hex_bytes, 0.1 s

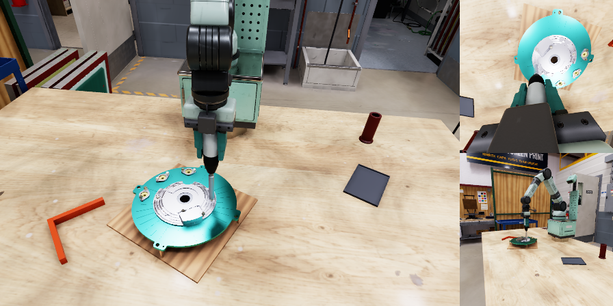R -28 393 495, 0 100 1, -99 0 13, 35. Camera 600, 2 62 78, 100 -3 0

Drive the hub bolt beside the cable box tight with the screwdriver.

8037FF819800800800FFF
